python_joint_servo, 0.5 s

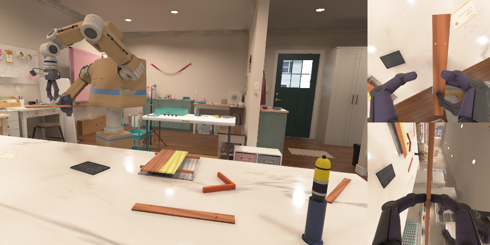R joints 36 17 -59 103 -30 7 41, 312 129 260, 0 100 0, 0 0 100, 1, tips 0 -10 130, 0 7 130. L joints 129 10 -119 93 -67 37 -99, 403 146 295, -1 1 -100, 0 -100 -1, 45, tips 0 31 130, 0 -30 131. Torso joints 513. Base. Camera 741 1362 378, -71 -68 -16, -70 72 4
right.servo_j([0.622, 0.303, -1.032, 1.789, -0.517, 0.118, 0.709])
right.gripper.move(0.001)
right.move_thumb(0.000, -0.010, 0.130)
right.move_index(0.000, 0.007, 0.130)
left.servo_j([2.260, 0.167, -2.086, 1.621, -1.163, 0.640, -1.729])
left.gripper.move(0.045)
left.move_thumb(0.000, 0.031, 0.130)
left.move_index(0.000, -0.030, 0.131)
torso.move(0.513)
base.move(0.000, 0.000, 0.000)

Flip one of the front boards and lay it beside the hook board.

right.servo_j([0.621, 0.304, -1.032, 1.790, -0.516, 0.117, 0.710])
right.gripper.move(0.000)
right.move_thumb(0.000, 0.002, 0.121)
right.move_index(0.000, -0.014, 0.115)
left.servo_j([2.243, 0.097, -2.060, 1.570, -1.161, 0.649, -1.694])
